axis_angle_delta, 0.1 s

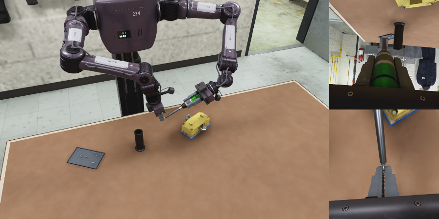R 443 58 864, -1 25 -97, 100 1 0, 2. L 443 192 923, 0 -90 -44, 100 0 0, 29. Base. Camera 1359 -214 1736, -72 23 -65, 31 95 -1

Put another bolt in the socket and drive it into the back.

right position: 0.0 0.0 0.0; gripper: 0.0
left position: -0.1 -0.4 -0.2; rotation: -1.00 0.01 -0.07 0.1; gripper: 0.0
base: 0.0 0.0 0.0
